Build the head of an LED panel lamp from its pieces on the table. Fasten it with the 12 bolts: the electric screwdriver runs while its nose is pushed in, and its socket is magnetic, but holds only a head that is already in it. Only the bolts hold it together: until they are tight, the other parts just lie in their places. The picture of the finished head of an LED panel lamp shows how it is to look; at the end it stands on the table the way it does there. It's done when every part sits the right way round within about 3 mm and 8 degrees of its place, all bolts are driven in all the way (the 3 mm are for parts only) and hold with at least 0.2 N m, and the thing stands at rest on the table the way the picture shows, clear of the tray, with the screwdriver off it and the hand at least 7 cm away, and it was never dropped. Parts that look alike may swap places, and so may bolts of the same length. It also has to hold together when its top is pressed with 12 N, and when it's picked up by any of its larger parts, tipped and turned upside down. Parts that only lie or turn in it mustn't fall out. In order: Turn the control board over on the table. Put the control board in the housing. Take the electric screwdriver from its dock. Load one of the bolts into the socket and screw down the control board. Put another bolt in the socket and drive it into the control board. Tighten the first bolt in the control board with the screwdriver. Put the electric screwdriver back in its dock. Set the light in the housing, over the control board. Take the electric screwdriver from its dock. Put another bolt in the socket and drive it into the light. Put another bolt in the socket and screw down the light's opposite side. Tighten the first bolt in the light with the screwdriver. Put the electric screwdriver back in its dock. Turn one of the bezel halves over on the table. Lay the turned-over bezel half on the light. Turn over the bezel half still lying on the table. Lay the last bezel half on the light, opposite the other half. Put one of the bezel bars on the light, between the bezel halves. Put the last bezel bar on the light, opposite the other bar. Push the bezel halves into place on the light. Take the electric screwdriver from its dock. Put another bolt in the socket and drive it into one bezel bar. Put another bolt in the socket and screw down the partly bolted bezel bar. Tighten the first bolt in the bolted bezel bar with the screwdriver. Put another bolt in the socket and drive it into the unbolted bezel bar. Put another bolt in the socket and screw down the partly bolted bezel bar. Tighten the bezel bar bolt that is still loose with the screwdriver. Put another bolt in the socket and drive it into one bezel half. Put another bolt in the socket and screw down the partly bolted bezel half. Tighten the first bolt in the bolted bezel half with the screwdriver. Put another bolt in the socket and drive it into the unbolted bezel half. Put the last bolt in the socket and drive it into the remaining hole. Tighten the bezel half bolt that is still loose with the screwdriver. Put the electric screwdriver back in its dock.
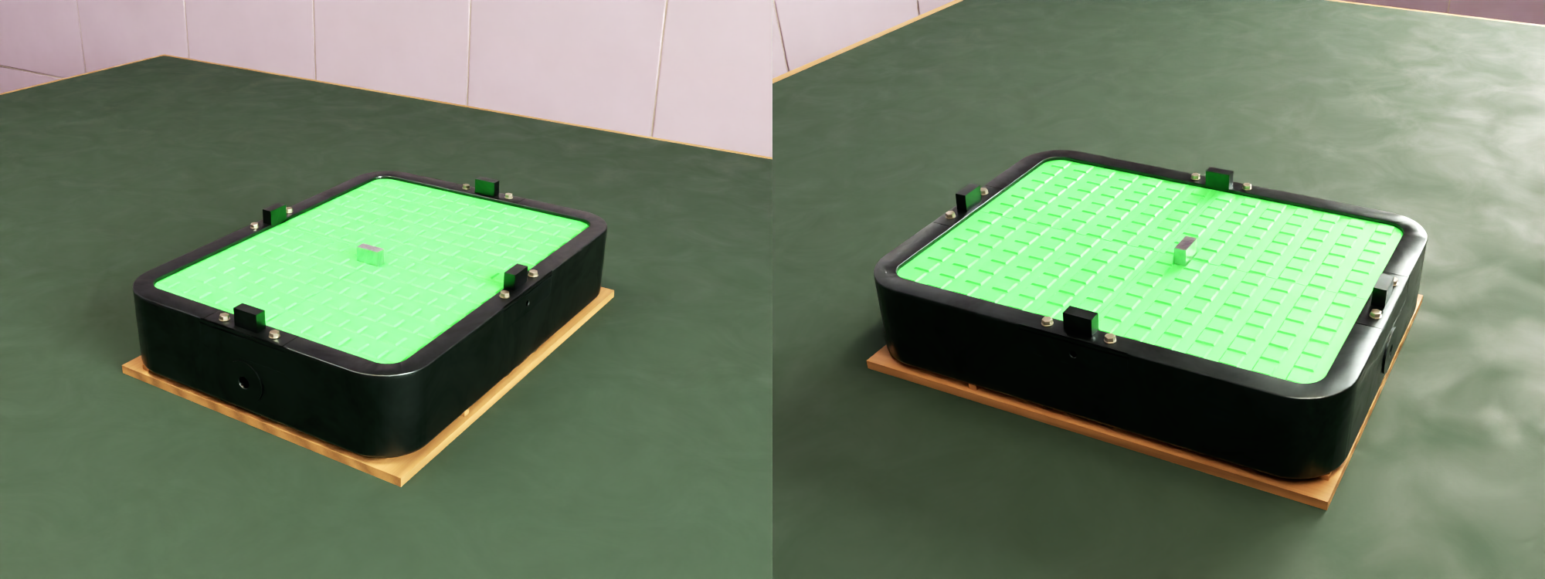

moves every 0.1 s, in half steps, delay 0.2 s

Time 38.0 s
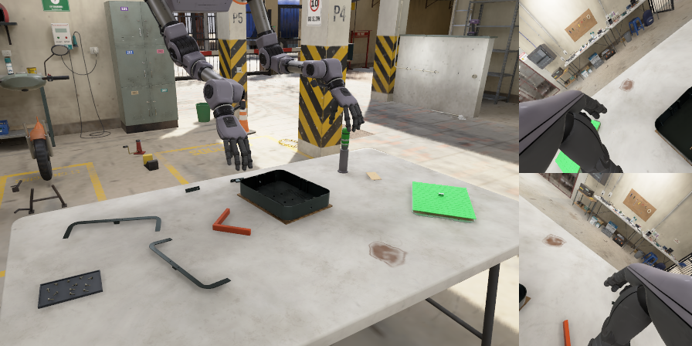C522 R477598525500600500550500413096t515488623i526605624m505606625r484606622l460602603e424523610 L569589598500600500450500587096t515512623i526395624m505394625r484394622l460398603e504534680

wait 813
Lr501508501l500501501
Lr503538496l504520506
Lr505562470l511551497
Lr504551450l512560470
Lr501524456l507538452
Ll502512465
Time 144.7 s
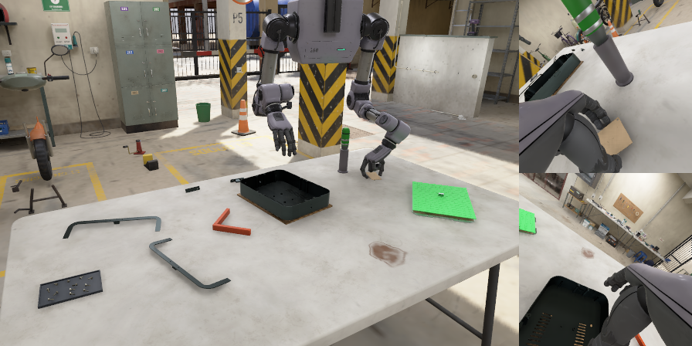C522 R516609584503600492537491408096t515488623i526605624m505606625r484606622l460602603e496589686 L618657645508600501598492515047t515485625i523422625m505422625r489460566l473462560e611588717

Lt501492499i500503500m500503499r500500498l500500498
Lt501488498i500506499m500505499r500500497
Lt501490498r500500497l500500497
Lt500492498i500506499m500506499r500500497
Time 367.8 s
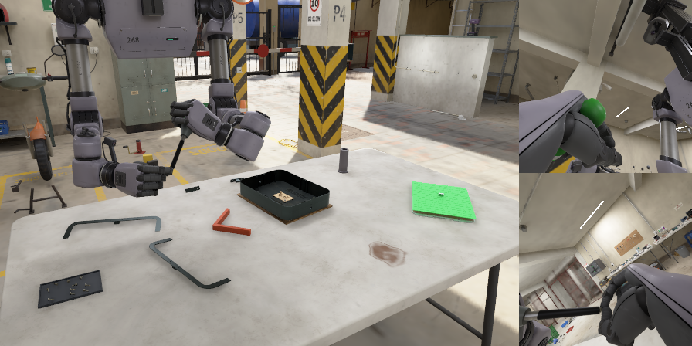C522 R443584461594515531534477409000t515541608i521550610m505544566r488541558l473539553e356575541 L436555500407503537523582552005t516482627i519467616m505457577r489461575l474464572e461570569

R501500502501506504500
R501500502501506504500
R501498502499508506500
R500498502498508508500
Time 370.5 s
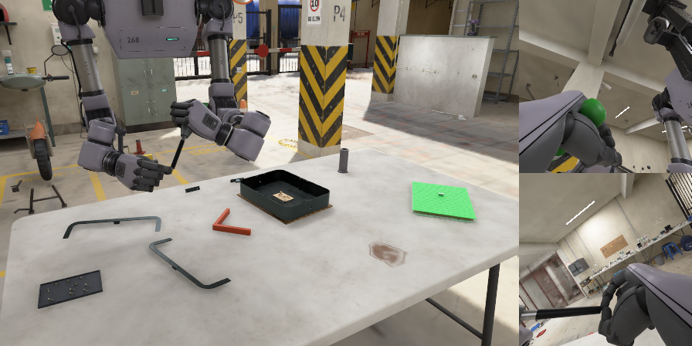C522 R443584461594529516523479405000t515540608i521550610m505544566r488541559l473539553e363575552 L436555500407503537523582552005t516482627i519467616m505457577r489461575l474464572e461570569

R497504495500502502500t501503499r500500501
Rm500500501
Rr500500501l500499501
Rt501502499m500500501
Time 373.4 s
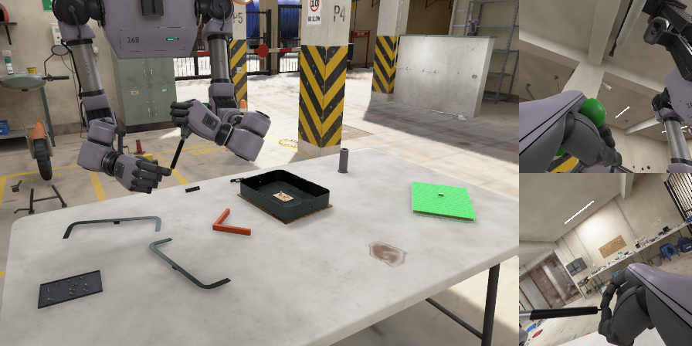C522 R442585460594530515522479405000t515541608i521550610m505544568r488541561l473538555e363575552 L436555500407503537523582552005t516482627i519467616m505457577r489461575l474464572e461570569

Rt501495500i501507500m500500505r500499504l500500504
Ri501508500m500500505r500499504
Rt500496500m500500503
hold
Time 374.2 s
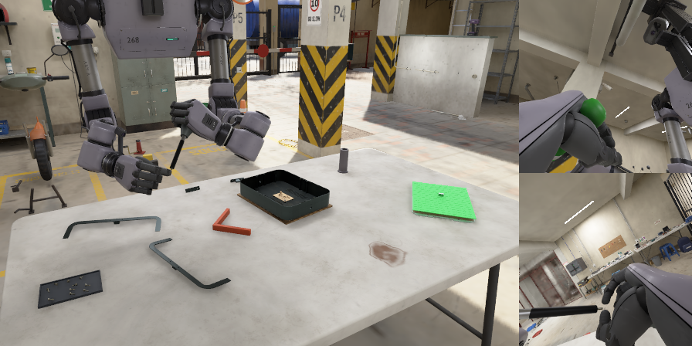C522 R442585459594530515522479405001t516535608i522558609m505544574r489540566l473538559e363575552 L436555500407503537523582552005t516482627i519467616m505457577r489461575l474464572e461570569

R496524481497496505500 L504506499505496497500
R501530480491492510500 L508510500509492496500
R505536481486488515500 L511514498513488497500
R506542483483484519500 L513522499519486496500
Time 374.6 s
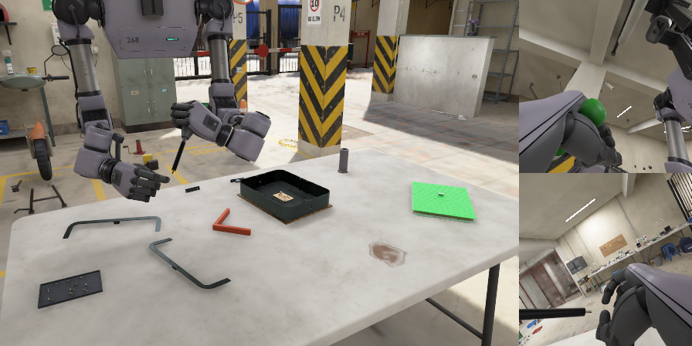C522 R441590456593534517526477406001t516535608i522558609m505544574r489540566l473538559e361575546 L436556500406503534523580555005t516482627i519467616m505457577r489461575l474464572e462571571

R508544485480480522500 L513526499521484497500
R508546485480480524500 L513528497523484497500
R510546484480480524500 L514532493523484497500
R510546484480480524500 L513534491523484497500
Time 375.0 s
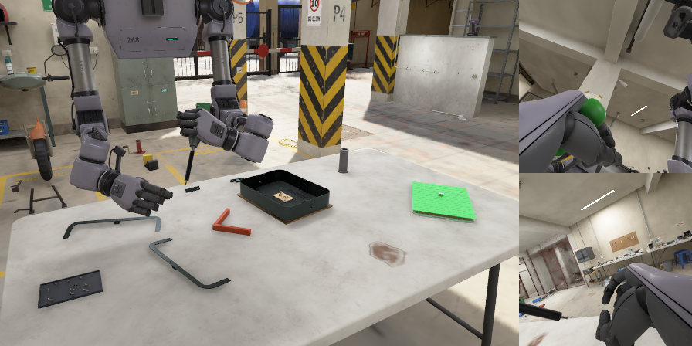C522 R443600452583550523542470415001t516535608i522558609m505544574r489540566l473538559e362574536 L439562499403499524517570570005t516482627i519467616m505457577r489461575l474464572e463573578

R512544486477480525500 L511536490525484498500
R511546488479480526500 L511538488525484500500
R513546489480480524500 L512542484527484500500
R512546486478480523500 L513544481529484501500
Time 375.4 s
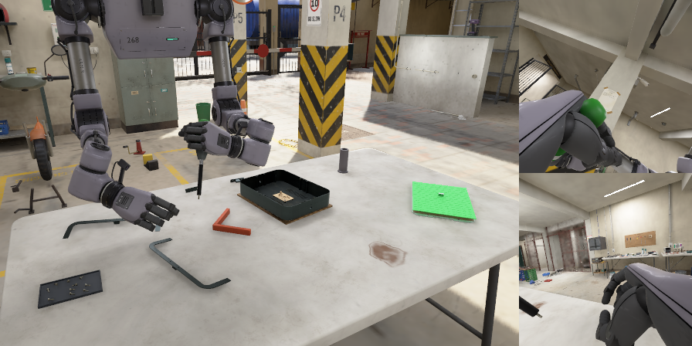C522 R444611450569568526560467427001t516535608i522558609m505544574r489540566l473538559e367571528 L441569496401496512508556583005t516482627i519467616m505457577r489461575l474464572e463574584

R512546486477480525500 L512546478529484501500
R511546488479480526500 L510548476529486499500
R511546488480480524500 L511550472531486499500
R509548488480480524500 L511552470531486501500
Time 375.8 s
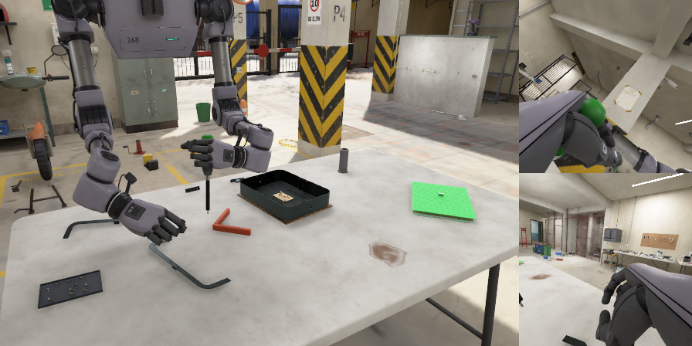C522 R446622447552582523575469442001t516535608i522558609m505544574r489540566l473538559e374567520 L444579491400494500498536593005t516482627i519467616m505457577r489461575l474464572e463574586

R509546490480480524500 L509552471531486501500
R511542490480482522500 L509548473527488500500
R508534492486486517500 L507536479521490499500
R504524493489490512500 L506524485515494497500
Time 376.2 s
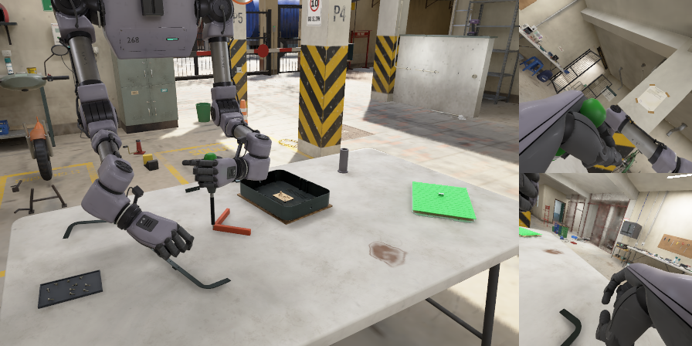C522 R448632445534592517587475459001t516535608i522558609m505544574r489540566l473538559e381562512 L446591485401493490489515598005t516482627i519467616m505457577r489461575l474464572e462574585

R501512494492494508500 L502514492509496498500
R500504498
hold
L500498500501500496500
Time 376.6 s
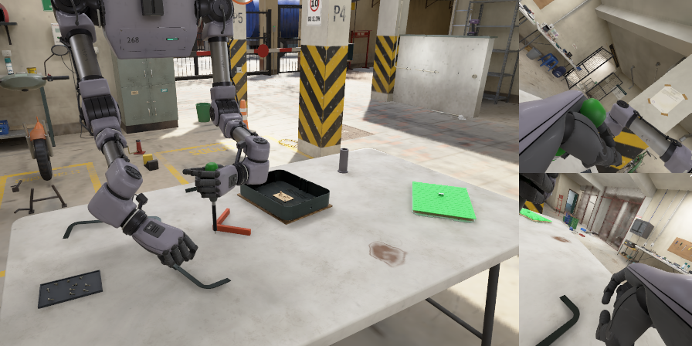C522 R448635443528595513591478465001t516535608i522558609m505544574r489540566l473538559e384559509 L447594483401494486485508599005t516482627i519467616m505457577r489461575l474464572e461574584

hold
hold
hold
hold
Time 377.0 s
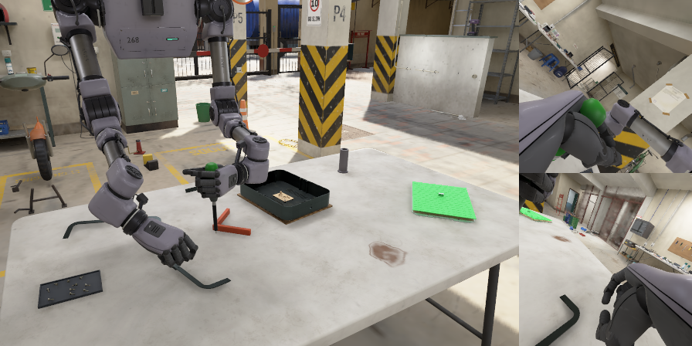C522 R448635443528595513591478464001t516535608i522558609m505544574r489540566l473538559e384559509 L447594483401495486485507599005t516482627i519467616m505457577r489461575l474464572e461574584

hold
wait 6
B498503500
B493508500
B487515500
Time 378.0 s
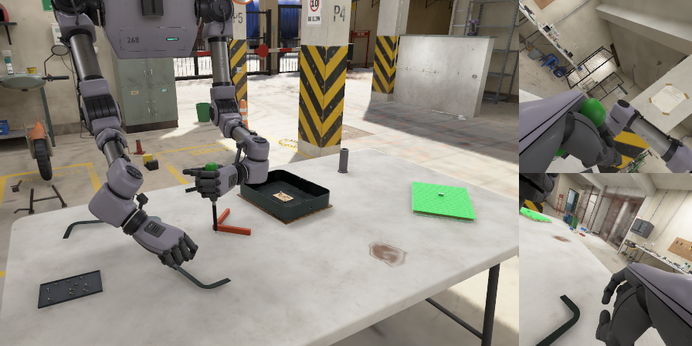C522 R448635443528595513591478464001t516535608i522558609m505544574r489540566l473538559e384559510 L447594483401495486485508599005t516482627i519467616m505457577r489461575l474464572e461574585

R503502505 B481522500
B476529500
B472534500
B468539500
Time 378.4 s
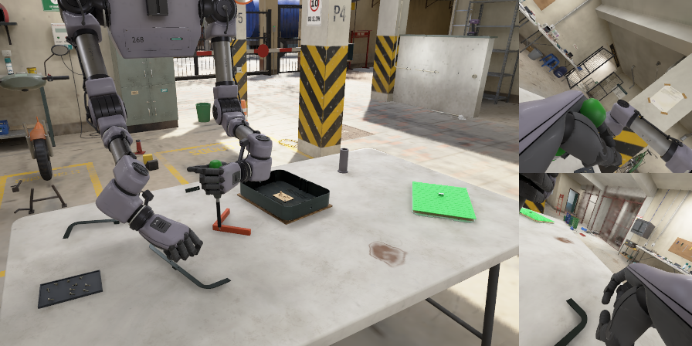C522 R452635452528595513591479464001t516535608i522558609m505544574r489540566l473538559e389559520 L450594491401495486486508599005t516482627i519467616m505457577r489461575l474464572e466574595

B463544500
B460548499
B458551499
B455553500
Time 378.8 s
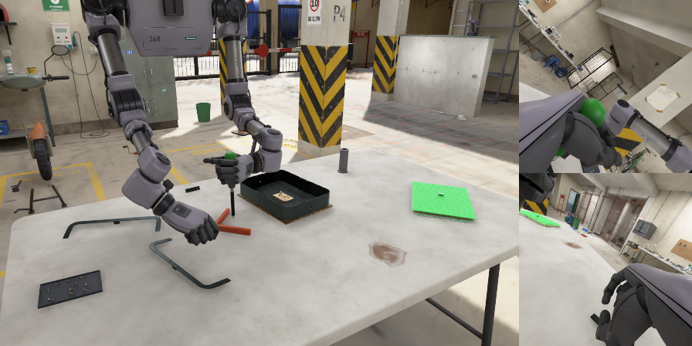C522 R462635472528595513591478464001t516535608i522558609m505544574r489540566l473538559e399559541 L460594511401495486486508599005t516482627i519467616m505457577r489461575l474464572e476574616

B454555500
B455554500
B454554500
B455553500
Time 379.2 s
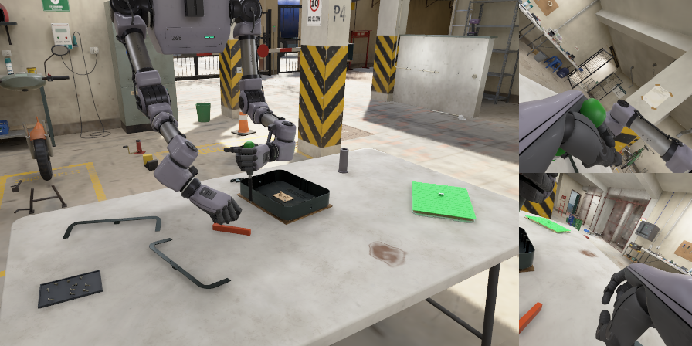C522 R474636500528595513591479464001t516535608i522558609m505544574r489540566l473538559e412559569 L473594539401495486486507599005t516482627i519467616m505457577r489461575l474464572e489574643

L500500500 B457551500
B460548499
B463544499
B467539500
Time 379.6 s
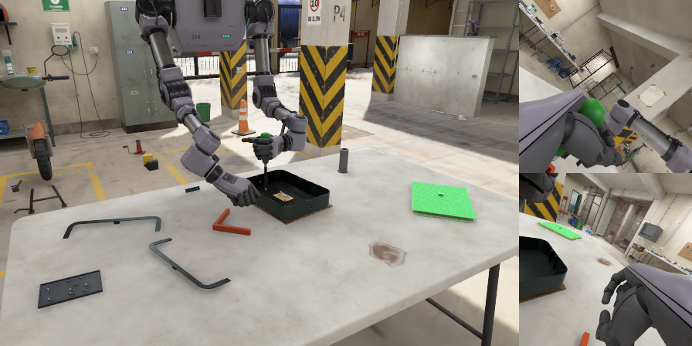C522 R487636526528595513591478464001t516535608i522558609m505544574r489540566l473538559e424559595 L485594565401495486486507599005t516482627i519467616m505457577r489461575l474464572e501574669

B472534500
B476529500
B482522500
L499498498500500500500 B487515500
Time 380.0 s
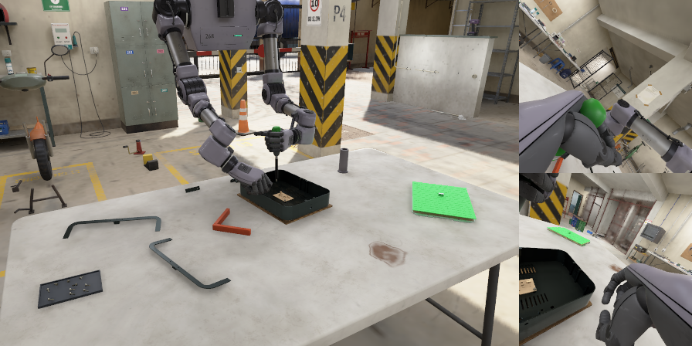C522 R495636545528595513591478464001t516535608i522558609m505544574r489540566l473538559e432559612 L494594584401495486486507599005t516482627i519467616m505457577r489461575l474464572e510574687

B493509500
hold
hold
hold
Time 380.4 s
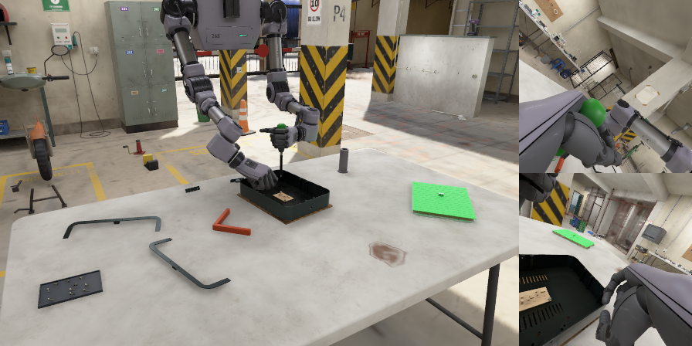C522 R499636552528595513591478464001t516535608i522558609m505544574r489540566l473538559e435559617 L498594591401494486486507599005t516482627i519467616m505457577r489461575l474464572e512574692

hold
hold
hold
hold
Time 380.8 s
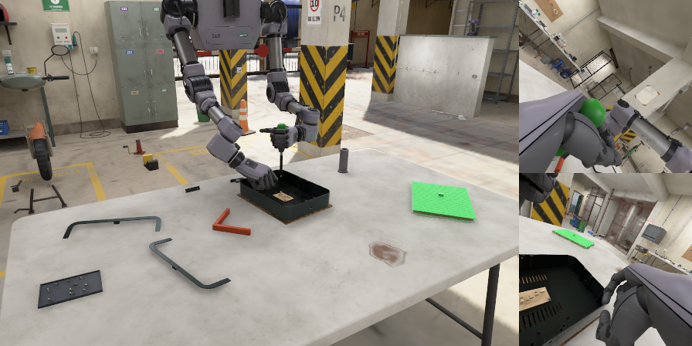C522 R499636551528595513591478464001t516535608i522558609m505544574r489540566l473538559e434559617 L497594590401494486486507599005t516482627i519467616m505457577r489461575l474464572e512574692

hold
hold
hold
hold
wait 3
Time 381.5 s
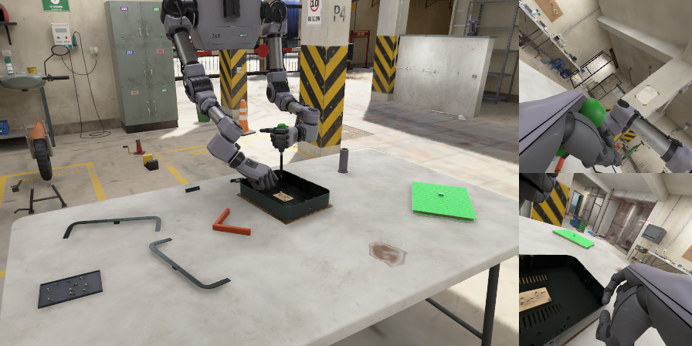C522 R499636551528595513591478464001t516535608i522558609m505544574r489540566l473538559e434559617 L497594590401494486486507599005t516482627i519467616m505457577r489461575l474464572e512574692

hold
hold
hold
hold
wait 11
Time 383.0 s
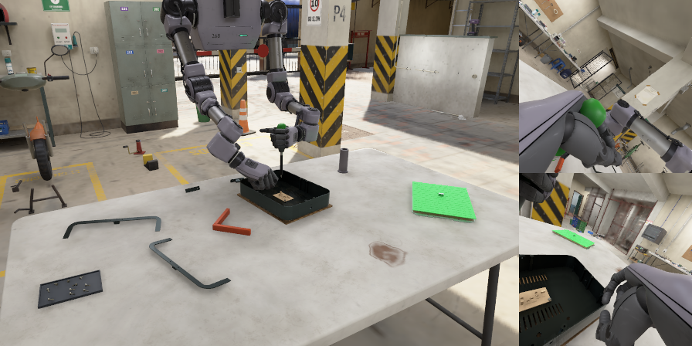C522 R499636551528595513591478464001t516535608i522558609m505544574r489540566l473538559e434559617 L497594590401494486486507599005t516482627i519467616m505457577r489461575l474464572e512574692

hold
hold
hold
hold
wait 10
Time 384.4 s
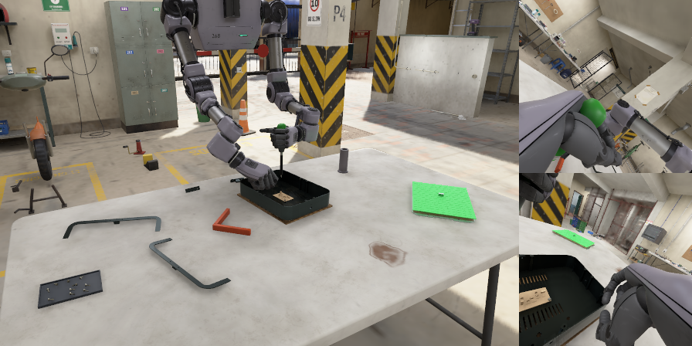C522 R499636551528595513591478464001t516535608i522558609m505544574r489540566l473538559e434559617 L497594590401494486486507599005t516482627i519467616m505457577r489461575l474464572e512574692

hold
hold
hold
hold
hold
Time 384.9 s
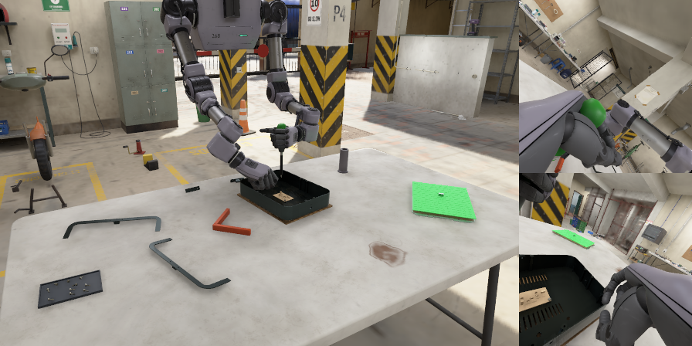C522 R499636551528595513591478464001t516535608i522558609m505544574r489540566l473538559e434559617 L497594590401494486486507599005t516482627i519467616m505457577r489461575l474464572e512574692

hold
hold
hold
hold
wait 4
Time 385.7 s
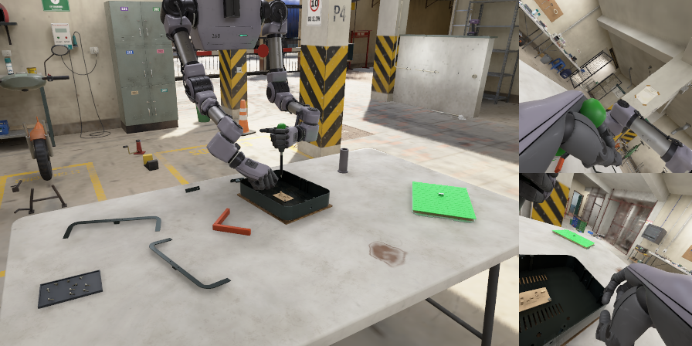C522 R499636551528595513591478464001t516535608i522558609m505544574r489540566l473538559e434559617 L497594590401494486486507599005t516482627i519467616m505457577r489461575l474464572e512574692

hold
hold
hold
hold
hold
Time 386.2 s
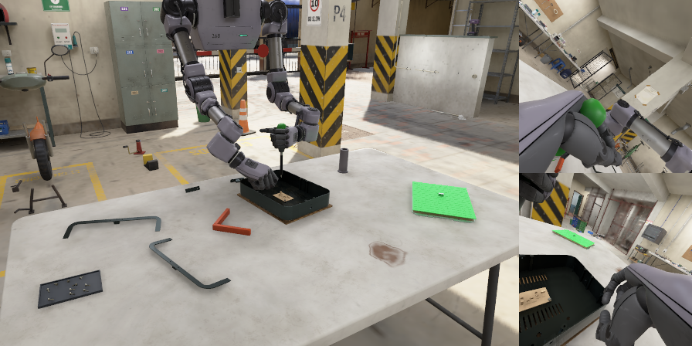C522 R499636551528595513591478464001t516535608i522558609m505544574r489540566l473538559e434559617 L497594590401494486486507599005t516482627i519467616m505457577r489461575l474464572e512574692

hold
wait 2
L500504500
L500512500
L500522500
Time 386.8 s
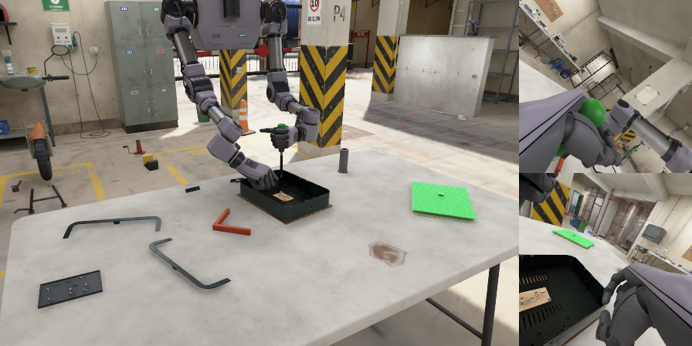C522 R499636551528595513591478464001t516535608i522558609m505544574r489540566l473538559e434559617 L497595590401494486486507599005t516482627i519467616m505457577r489461575l474464572e512574692

L500532500
L500540502
L500542502
L500538502501500496500
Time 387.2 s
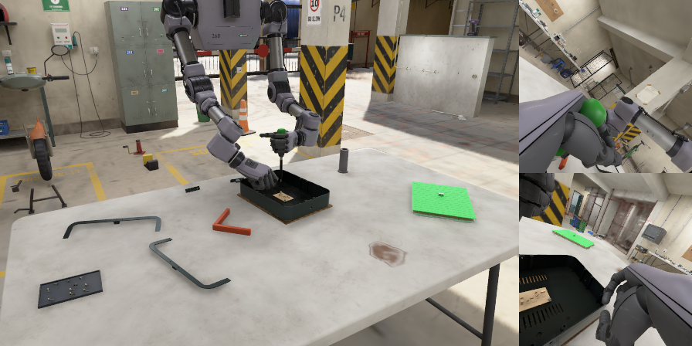C522 R499636551528595513591478464001t516535608i522558609m505544574r489540566l473538559e434559617 L497601591401494486486507599005t516482627i519467616m505457577r489461575l474464572e514574689

L500532500
L500524500
L500518498
L500510498
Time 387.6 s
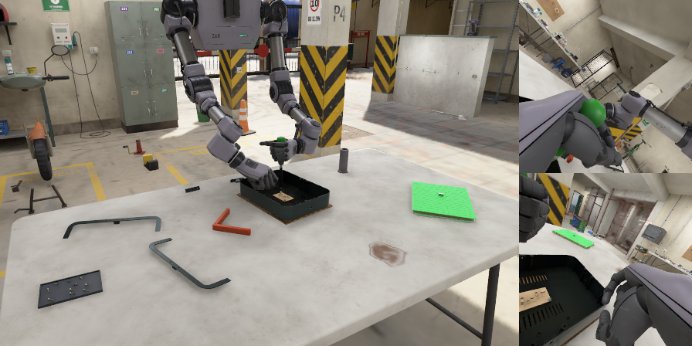C522 R499636551528595513591478464001t516535608i522558609m505544574r489540566l473538559e434559617 L497608591401495486486507599005t516482627i519467616m505457577r489461575l474464572e516573686

hold
hold
hold
hold
hold
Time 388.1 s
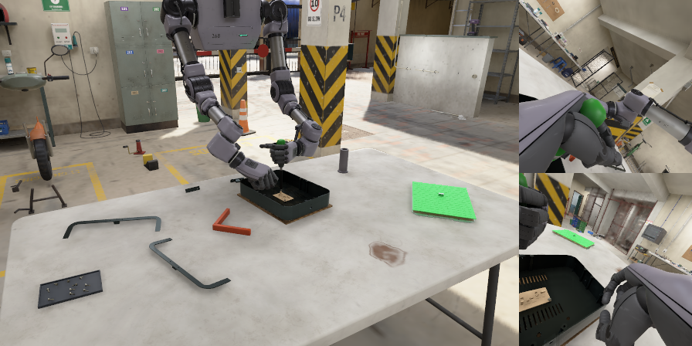C522 R499636551528595513591478464001t516535608i522558609m505544574r489540566l473538559e434559617 L497610591401495486486507599005t516482627i519467616m505457577r489461575l474464572e517572685

hold
hold
hold
hold
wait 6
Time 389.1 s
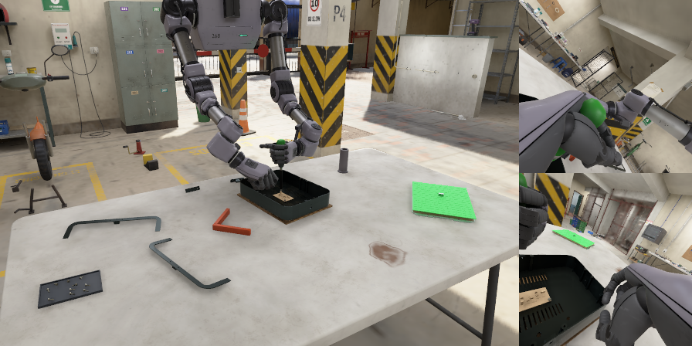C522 R499636551528595513591478464001t516535608i522558609m505544574r489540566l473538559e434559617 L497610591401495486486507599005t516482627i519467616m505457577r489461575l474464572e517572685

hold
hold
hold
hold
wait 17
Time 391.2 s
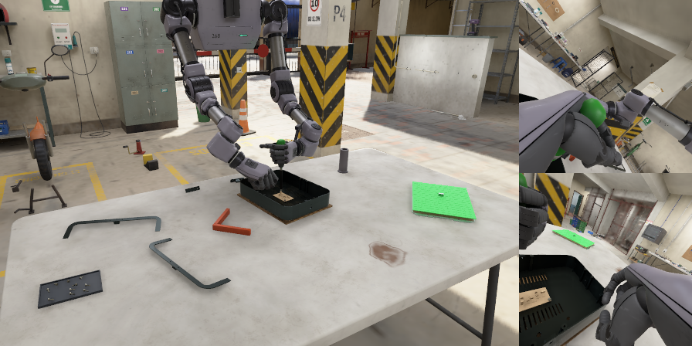C522 R499636551528595513591478464001t516535608i522558609m505544574r489540566l473538559e434559617 L497610591401495486486507599005t516482627i519467616m505457577r489461575l474464572e517572685

hold
Lt500494499
B500501499
B501504496
Lt499497500 B501506494
hold
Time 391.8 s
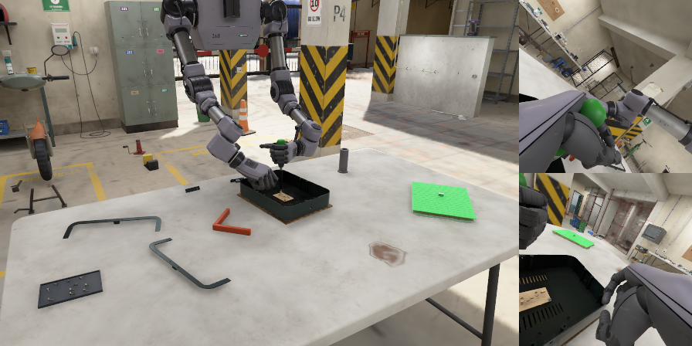C522 R499636551528595513591478464001t516535608i522558609m505544574r489540566l473538559e435559617 L497610591401495486486507599002t516479627i519467615m505457577r489461575l474464572e517572685

hold
Lt500497500
hold
hold
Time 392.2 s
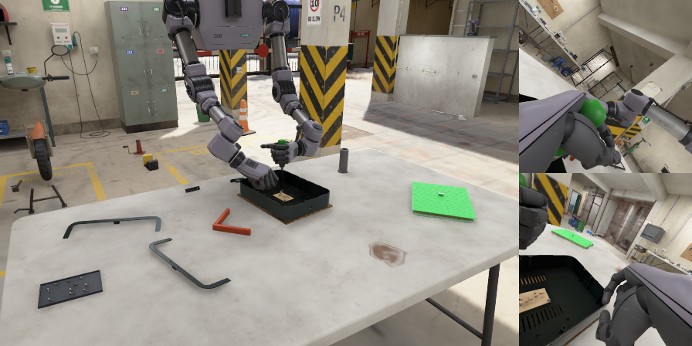C522 R499636551528595513590478463001t516535608i522558609m505544574r489540566l473538559e435559618 L498610591401495487487507599003t515480627i519467615m505457577r489461575l474464572e518572684

hold
hold
hold
hold
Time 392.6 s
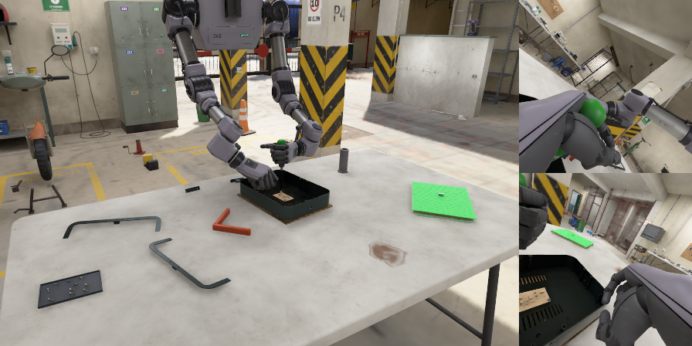C522 R499636551528595513590478463001t516535608i522558609m505544574r489540566l473538559e435559618 L498610591401495487487507599003t515480627i519467615m505457577r489461575l474464572e518572684

hold
hold
hold
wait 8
Li500502498
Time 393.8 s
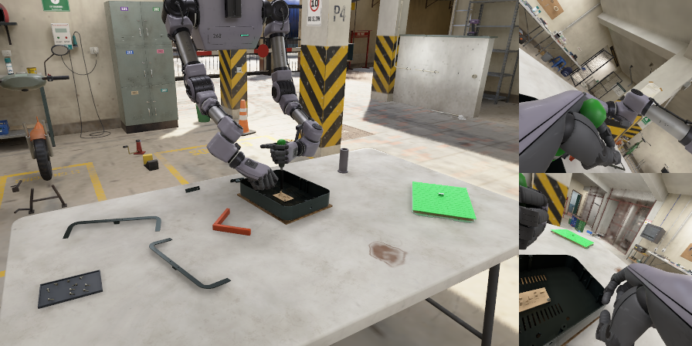C522 R499636551528595513590478463001t516535608i522558609m505544574r489540566l473538559e435559618 L498610591401495487487507599003t515480627i519467615m505457577r489461575l474464572e518572684

hold
Li500502499
Li500500501
Lt501496500
Lt501497500i500502499
Li500503497
Lt500497500
Li500502499
Li500500501
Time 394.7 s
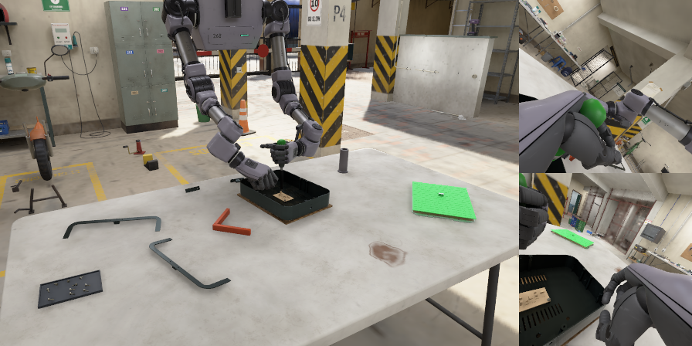C522 R499636551528595513590478463001t516535608i522558609m505544574r489540566l473538559e435559618 L498610591401495487487507599003t516480627i519468614m505457577r489461575l474464572e518572684

hold
Li500502499
Li500503498
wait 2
Lt499496500i500502499
hold
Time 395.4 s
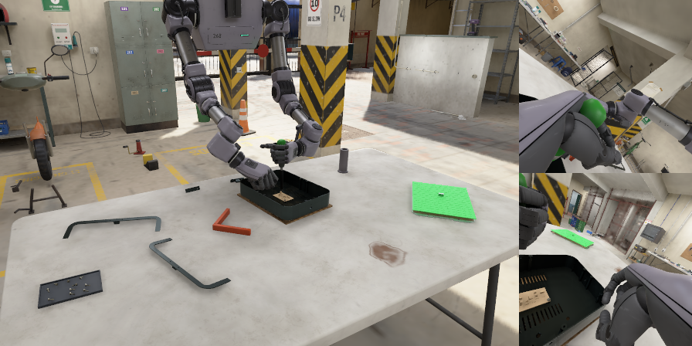C522 R499636551528595513590478463001t516535608i522558609m505544574r489540566l473538559e435559618 L498610591401495487487507599003t516480627i519467615m505457577r489461575l474464572e518572684

hold
Li500502498
hold
Lt500496500
Li500501500
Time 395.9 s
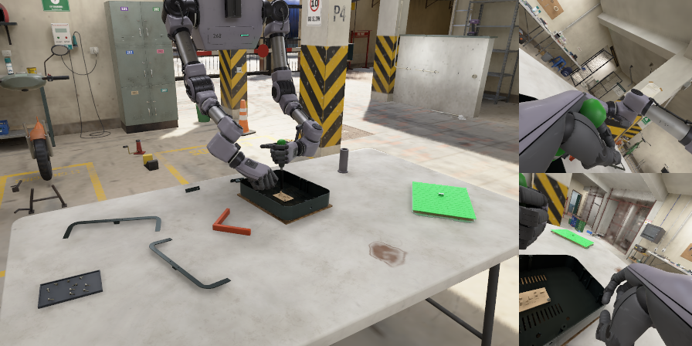C522 R499636551528595513590478463001t516535608i522558609m505544574r489540566l473538559e435559618 L498610591401495487487507599003t515480627i519467615m505457577r489461575l474464572e518572684

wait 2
Li500502498
Li500503498
Li500502499
hold
B500499501
B500498503
